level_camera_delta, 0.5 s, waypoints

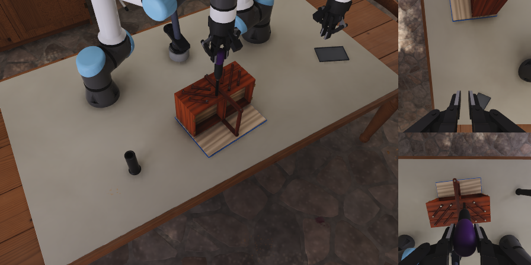R 69 733 791, 0 100 0, -87 0 -50, 34. L 480 796 980, 0 100 1, -49 0 87, 14. Camera 1119, 0 83 55, 100 0 0

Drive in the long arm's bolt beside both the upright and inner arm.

R500503500499500500490 L500501500500500501500
